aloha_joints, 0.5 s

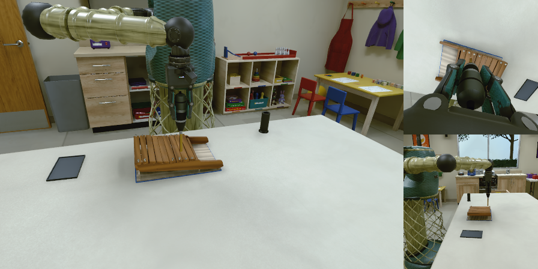R joints 92 29 87 101 92 88 -119, 725 -2 232, -1 0 -100, 18 -98 0, 35. Torso joints 679. Base. Camera 1463 4 517, -89 8 -45, 8 100 2
[1.612, 0.514, 1.513, 1.767, 1.605, 1.535, -2.071, 0.31, 0.679, 0.000, 0.000, 0.000]

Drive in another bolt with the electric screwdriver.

[1.577, 0.498, 1.528, 1.730, 1.568, 1.535, -2.090, 0.23, 0.689, 0.000, 0.000, 0.000]
